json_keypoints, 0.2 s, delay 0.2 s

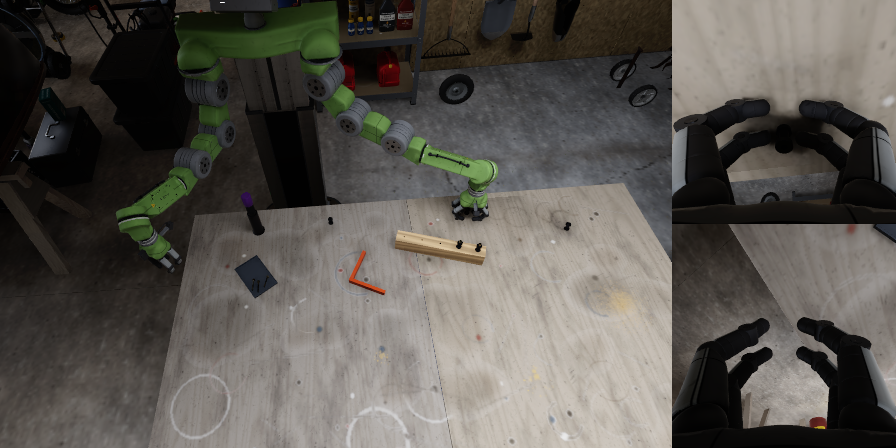R 559 -370 137, 0 -1 -100, 50 87 -1, 28, tips 18 -22 147, 18 22 147, -18 22 147, -18 -22 147. L 361 701 5, -1 -1 -100, -17 -98 1, 26, tips 18 21 131, 18 -21 130, -18 -21 131, -18 21 131. Base. Camera 1278 241 1286, -59 -3 -81, 4 100 -7
{"right": {"points": [559.8, -368.8, 257.4, 547.4, -390.5, 137.6, 571.4, -348.6, 137.3], "thumb": [18.4, -22.4, 146.8], "index": [18.4, 21.9, 146.5], "middle": [-18.4, 21.9, 146.5], "ring": [-18.4, -21.9, 146.5]}, "left": {"points": [361.6, 702.1, 125.4, 356.6, 678.1, 5.6, 364.8, 723.9, 5.2], "thumb": [18.4, 21.3, 131.0], "index": [18.4, -21.2, 130.4], "middle": [-18.4, -21.2, 130.7], "ring": [-18.4, 20.8, 130.6]}, "base": [0.0, 0.0, 0.000]}

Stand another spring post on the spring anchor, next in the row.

{"right": {"points": [559.9, -368.9, 257.2, 547.4, -390.7, 137.3, 571.4, -348.7, 137.0], "thumb": [18.4, -22.0, 146.5], "index": [18.4, 22.2, 146.6], "middle": [-18.4, 22.2, 146.6], "ring": [-18.4, -22.2, 146.6]}, "left": {"points": [360.6, 701.8, 123.3, 356.0, 678.3, 3.5, 364.1, 724.1, 3.2], "index": [18.4, -21.1, 130.5], "middle": [-18.4, -21.1, 130.8], "ring": [-18.4, 20.7, 130.7]}}
